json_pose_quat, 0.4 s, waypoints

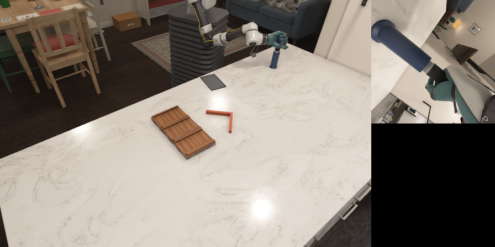R 683 -149 163, 100 -1 -5, 0 100 -9, 0, tips 35 62 104, 20 36 70, 6 35 70, -9 31 64, -23 36 55. Base. Camera 949 -1664 832, -41 62 -67, 84 54 -1
{"arm": {"position": [0.683, -0.149, 0.163], "rotation": [0.690, -0.031, 0.723, -0.033], "gripper": 0.000, "thumb": [0.035, 0.062, 0.104], "index": [0.020, 0.036, 0.070], "middle": [0.006, 0.035, 0.070], "ring": [-0.009, 0.031, 0.064], "little": [-0.023, 0.036, 0.055]}, "base": [0.000, 0.000, 0.000]}

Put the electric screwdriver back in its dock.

{"arm": {"position": [0.683, -0.148, 0.162], "rotation": [0.691, -0.027, 0.722, -0.034], "gripper": 0.008, "thumb": [0.027, 0.018, 0.125], "index": [0.021, 0.068, 0.121], "middle": [0.005, 0.062, 0.112], "ring": [-0.011, 0.048, 0.099], "little": [-0.023, 0.036, 0.080]}}
